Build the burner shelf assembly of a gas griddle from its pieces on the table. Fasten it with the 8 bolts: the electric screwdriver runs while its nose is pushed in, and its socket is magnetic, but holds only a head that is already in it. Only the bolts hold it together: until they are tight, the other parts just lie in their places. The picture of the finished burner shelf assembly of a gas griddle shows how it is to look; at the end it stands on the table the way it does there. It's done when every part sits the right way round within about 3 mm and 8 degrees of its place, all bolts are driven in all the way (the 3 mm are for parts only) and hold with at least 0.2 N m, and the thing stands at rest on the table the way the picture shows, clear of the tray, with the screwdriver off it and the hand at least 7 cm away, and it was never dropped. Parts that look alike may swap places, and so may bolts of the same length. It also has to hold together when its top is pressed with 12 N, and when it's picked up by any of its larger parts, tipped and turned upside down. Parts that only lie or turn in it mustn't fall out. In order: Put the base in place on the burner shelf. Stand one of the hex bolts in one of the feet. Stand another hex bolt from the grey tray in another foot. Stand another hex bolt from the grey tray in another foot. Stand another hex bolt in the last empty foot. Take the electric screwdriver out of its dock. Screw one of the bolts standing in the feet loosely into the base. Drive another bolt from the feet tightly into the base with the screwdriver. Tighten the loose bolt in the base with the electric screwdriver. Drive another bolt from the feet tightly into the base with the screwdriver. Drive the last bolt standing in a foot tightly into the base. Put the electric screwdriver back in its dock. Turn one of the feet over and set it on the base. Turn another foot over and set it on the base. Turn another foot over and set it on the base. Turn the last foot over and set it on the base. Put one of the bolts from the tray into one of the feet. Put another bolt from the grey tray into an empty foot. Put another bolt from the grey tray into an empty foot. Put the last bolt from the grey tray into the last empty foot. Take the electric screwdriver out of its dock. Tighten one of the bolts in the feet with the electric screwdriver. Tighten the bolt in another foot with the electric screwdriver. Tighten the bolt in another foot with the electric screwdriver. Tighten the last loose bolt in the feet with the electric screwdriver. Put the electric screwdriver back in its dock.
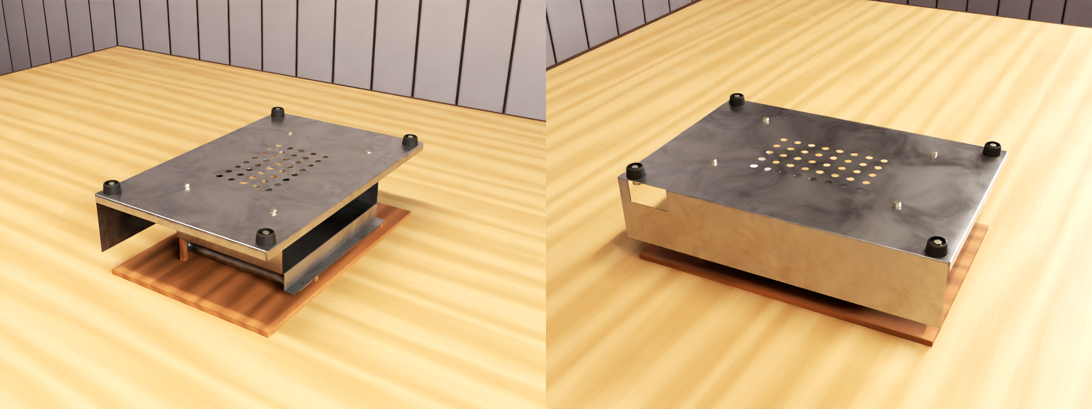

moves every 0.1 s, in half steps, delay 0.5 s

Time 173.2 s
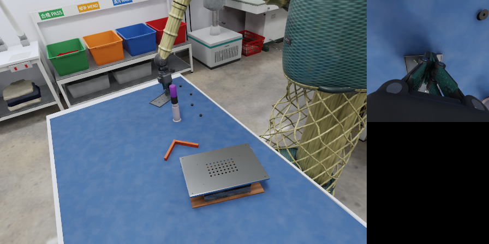C538 R456698589506600504554500416000e513537599

hold
hold
hold
hold
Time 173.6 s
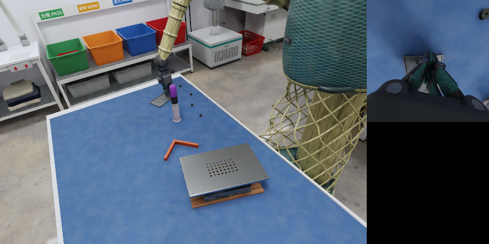C538 R456700589506600504554500416000e512539599

hold
hold
hold
hold
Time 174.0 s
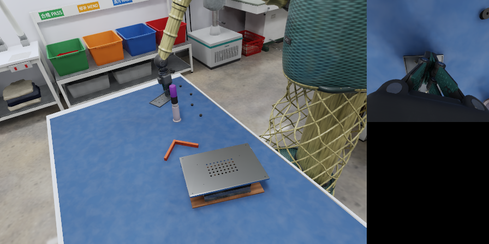C538 R456700589506600504554500416000e512539599

R502500498
hold
hold
hold
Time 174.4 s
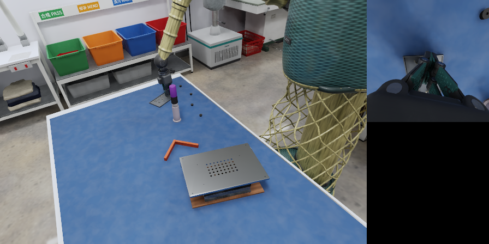C538 R456700589506600504554500416000e512539599

hold
R500502500
R500502498
R501500494
